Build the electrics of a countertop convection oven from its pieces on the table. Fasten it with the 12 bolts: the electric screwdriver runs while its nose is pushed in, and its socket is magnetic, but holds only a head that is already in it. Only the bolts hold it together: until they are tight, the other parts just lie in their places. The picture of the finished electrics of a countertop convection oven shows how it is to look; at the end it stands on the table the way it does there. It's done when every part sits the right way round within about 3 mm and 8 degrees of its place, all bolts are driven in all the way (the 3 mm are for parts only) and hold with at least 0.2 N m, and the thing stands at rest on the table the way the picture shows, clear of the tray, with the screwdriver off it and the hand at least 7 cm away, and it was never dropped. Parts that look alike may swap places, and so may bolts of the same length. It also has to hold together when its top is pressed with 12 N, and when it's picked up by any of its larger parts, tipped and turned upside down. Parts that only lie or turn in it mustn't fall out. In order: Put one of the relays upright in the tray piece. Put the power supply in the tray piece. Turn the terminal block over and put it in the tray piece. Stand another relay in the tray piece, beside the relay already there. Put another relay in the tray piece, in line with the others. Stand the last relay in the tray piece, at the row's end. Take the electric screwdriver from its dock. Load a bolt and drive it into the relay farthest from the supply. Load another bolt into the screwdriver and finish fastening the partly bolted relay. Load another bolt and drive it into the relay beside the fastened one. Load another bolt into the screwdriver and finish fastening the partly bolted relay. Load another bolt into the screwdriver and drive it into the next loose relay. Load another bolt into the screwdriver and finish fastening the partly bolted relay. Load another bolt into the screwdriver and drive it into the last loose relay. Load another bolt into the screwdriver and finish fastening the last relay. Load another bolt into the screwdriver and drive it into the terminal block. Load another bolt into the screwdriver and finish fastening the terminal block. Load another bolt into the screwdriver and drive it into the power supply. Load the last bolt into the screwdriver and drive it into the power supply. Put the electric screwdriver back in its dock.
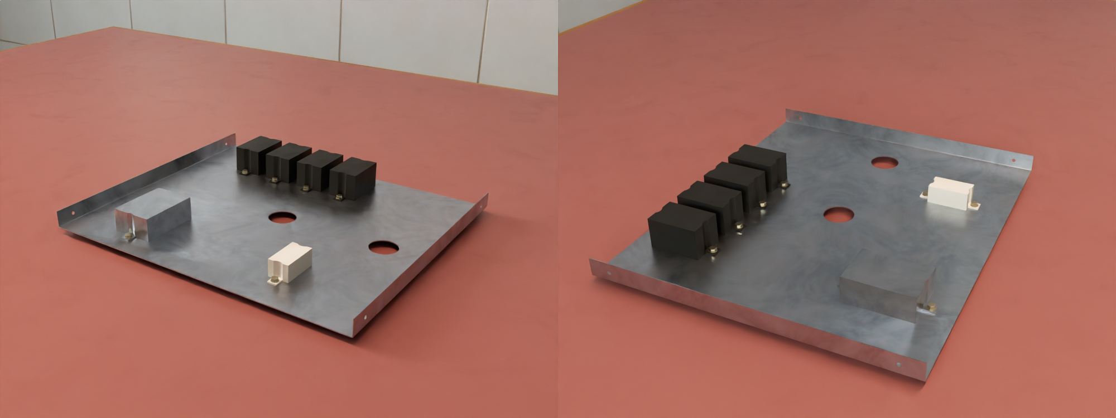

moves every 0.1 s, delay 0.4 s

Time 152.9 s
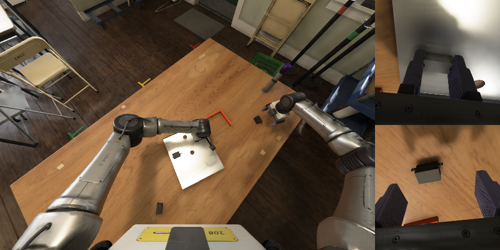C568 R624673331499600500529500404094e634597256 L520690304501600500409501459035e445613290 E500569

hold
L500503500500500500514
L500502501500500500513
L500501501
hold
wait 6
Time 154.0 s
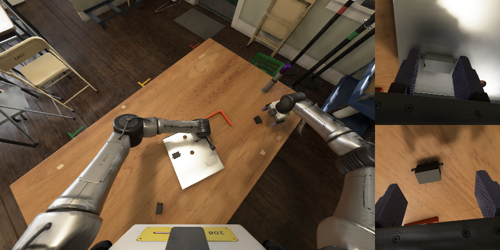C568 R624673331499600500529500404094e634597256 L520690304500600500409500459048e445613289 E500569

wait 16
R498501500 L500498500
R492505501 L500491500
R485510503 L499482500
R477514505500499500500 L499473501
R475516505 L499468500500500500540e494480510
R480515503 L501468499500501500540
R489511501 L501473499500501500540
R496506500 L501485499499500500540
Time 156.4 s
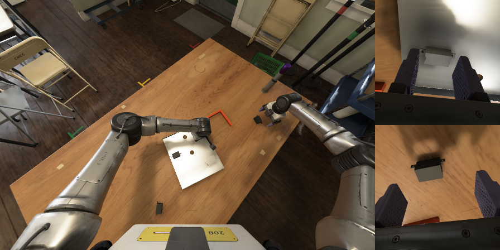C568 R618677332499600500529500404094e632599258 L520684304500600501409501459048e443610291 E500569

L500495499499500500535
hold
hold
hold
hold
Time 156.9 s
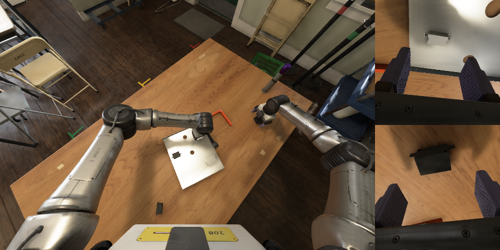C568 R612682333499600500529500404094e629603260 L520673304501600500409501459077e442603294 E500569

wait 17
R499500500500500500478
R500501500501500497500
R500502500502499493500
R501504500505499487500
R501506500506499481500
R502509501507499477500
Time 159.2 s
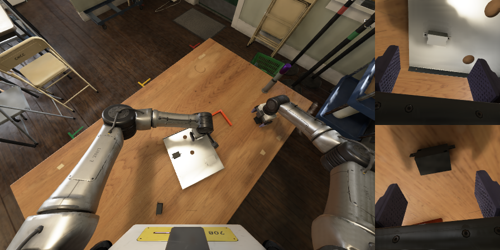C568 R612682333499600500529500404094e629603260 L520673304501600500409500460094e442603294 E500569

R502510502507499477500
R504511502506500482500
R505512501505500488500
R507512501503500493500
R506511501e495503504
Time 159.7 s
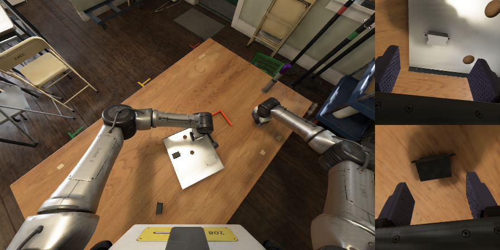C568 R613685333529595509531500405072e626605262 L520673304500600500409500460094e442603294 E500569

R504509501
R502505501500500500460 L500500501
R501503501500500500460
R500501500500500500460
R499500500500500501460
